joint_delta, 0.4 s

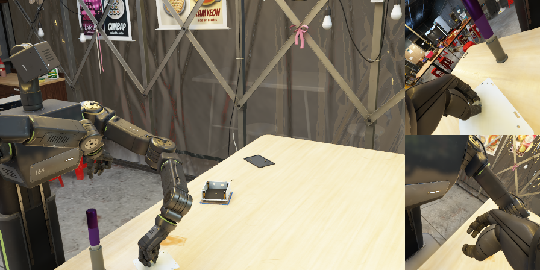R joints 121 26 -112 124 -35 41 151, 275 32 306, -29 -7 -96, -22 98 -1, 21, tips 12 22 104, 20 56 105, 5 56 105, -9 34 55, -18 33 50. L joints 67 16 -81 63 106 -72 -79, 517 -1 84, 1 0 -100, 45 89 0, 4, tips 13 -30 105, 20 -46 106, 5 -47 105, -9 -34 48, -18 -34 43. Torso joints 727. Base. Camera 1303 -807 837, -55 77 -31, 82 57 -5

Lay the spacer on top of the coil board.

R500500500500501500501501t500500500i500500500m500500500r500501500l500500500 L502499500498503495502496t501490497i499506498m500504498r500498499l500500500
